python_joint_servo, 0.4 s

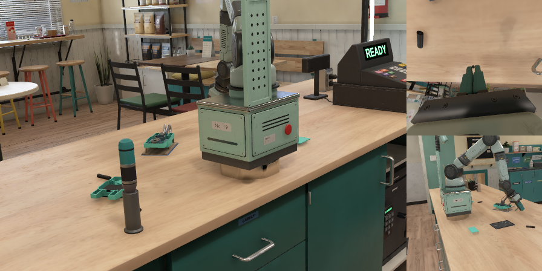R joints 39 50 2 122 -31 -26 -11, 430 -296 90, 55 -12 -83, -3 99 -16, 6. Camera -1038 1251 552, 68 -69 -26, -72 -69 -5
arm.servo_j([0.686, 0.864, 0.028, 2.125, -0.548, -0.455, -0.193])
arm.gripper.move(0.006)

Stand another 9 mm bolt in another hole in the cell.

arm.servo_j([0.373, 0.847, -0.013, 1.921, -0.416, -0.023, -0.162])
arm.gripper.move(0.000)
